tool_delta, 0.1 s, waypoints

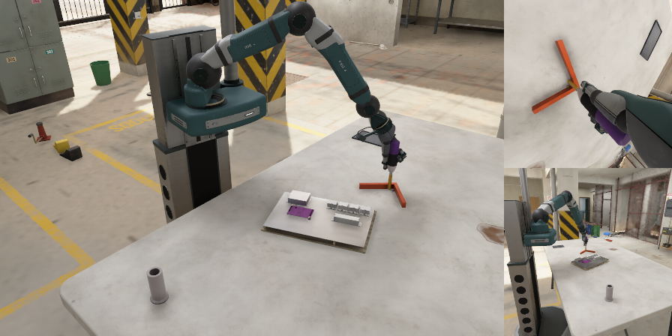R 492 687 1263, 58 52 -63, 25 62 74, 0, tips 71 93 78, 22 52 87, 5 43 73. Base. Camera 815, -2 48 88, 100 4 0

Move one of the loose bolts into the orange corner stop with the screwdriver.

R499500499499500500500t492503501i500498495m500502495
